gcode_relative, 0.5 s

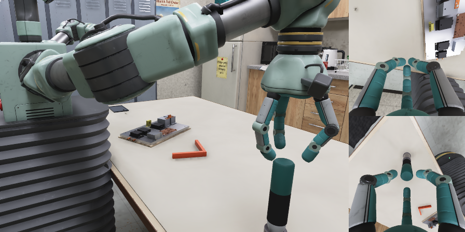R 344 -680 258, 0 -1 -100, -40 91 -1, 47, tips 0 -32 147, 27 16 147, -27 16 146. L 412 299 209, 0 1 -100, 67 -74 -1, 7, tips 0 12 147, 10 -6 147, -10 -6 147. Base. Camera -9 -930 421, 48 83 -27, 87 -50 1

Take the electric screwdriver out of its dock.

T1 G91 G1 X0.6 Y0.9 Z-19.6 A0.0 B-0.2 C0.0 S47.9
T2 G91 G1 X0.0 Y0.0 Z0.0 A0.0 B0.0 C0.0 S7.9
